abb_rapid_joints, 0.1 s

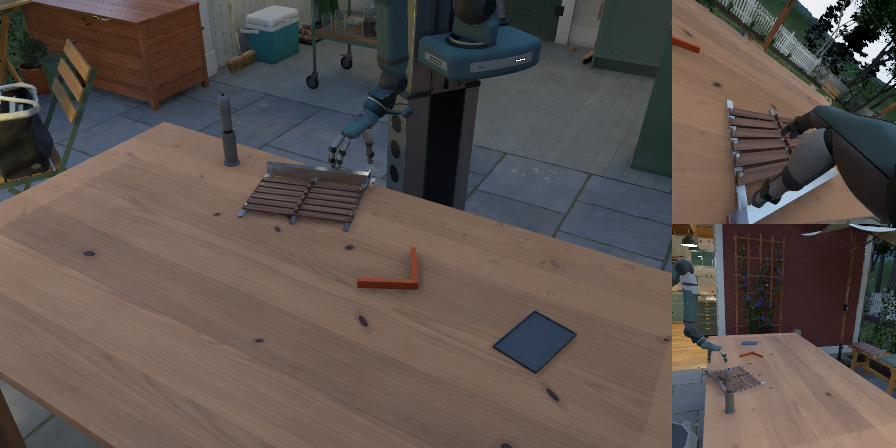R joints 78 47 138 -51 5, 164 -414 94, 9 -15 -99, 12 -98 16, 95, tips 15 -8 124, 21 101 125, 4 102 125. Torso joints 711. Base. Camera 1489 -1066 880, -76 34 -55, 42 91 -1
MoveAbsJ [78.3,47.2,137.9,-51.2,5.4], vmax, fine, tool0;
g_MoveTo 94.6;
Set_thumb [15.3,-7.9,124.1];
Set_index [20.7,101.2,125.5];
Set_middle [3.7,102.1,125.2];
Set_torso [710.5];
Set_base [0.0,0.0,0.0];

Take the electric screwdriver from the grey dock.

MoveAbsJ [78.3,45.8,139.0,-54.2,-2.8], vmax, fine, tool0;
g_MoveTo 94.4;
Set_thumb [15.2,-8.4,123.8];
Set_index [20.7,100.6,125.9];
Set_middle [3.7,102.0,125.7];
